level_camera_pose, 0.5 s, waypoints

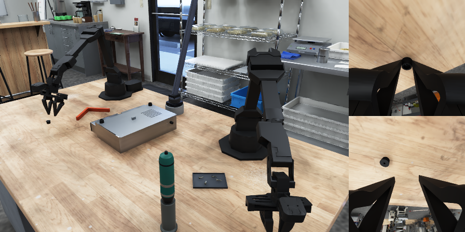R -606 519 1198, -18 92 -35, 89 0 -46, 42. L 245 568 493, -2 96 -29, 100 1 -5, 17. Camera 587, -1 41 91, 100 2 0
R348630549482592465589500454042 L561642373498596471600501495017

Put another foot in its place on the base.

R340633560477591466584500445040 L561642373498596471600501495015
